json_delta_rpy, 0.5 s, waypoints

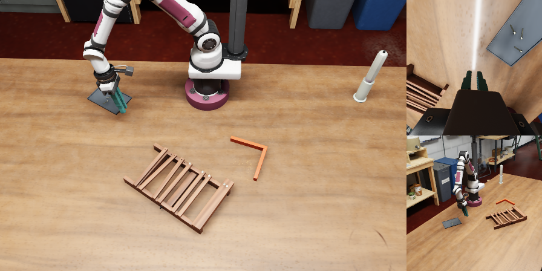R 138 -293 75, 13 18 -97, -99 4 -13, 12. Camera 903 62 1084, -55 -5 -84, -6 100 -3

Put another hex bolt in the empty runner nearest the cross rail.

{"arm": {"position": {"x": -100.1, "y": -87.3, "z": -0.9}, "rotation": {"roll": -10.8, "pitch": 7.4, "yaw": 12.0}}}
